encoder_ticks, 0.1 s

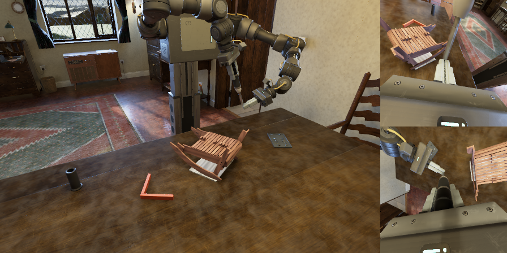R joints 107 12 -99 110 -59 8 -19, 466 23 402, 4 35 -93, 51 -81 -28, 31. L joints 68 40 -94 91 -34 35 -135, 475 95 238, -23 -86 -46, -97 22 8, 1. Torso joints 870. Base. Camera 1287 -552 657, -81 34 -47, 40 92 -2
3268,2189,922,3295,1378,2141,1833,31,2816,2505,976,3082,1657,2446,511,1,870,0,0,2048

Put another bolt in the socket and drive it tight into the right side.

3268,2191,923,3294,1379,2143,1831,0,2871,2429,910,2967,1585,2590,442,0,870,0,0,2048
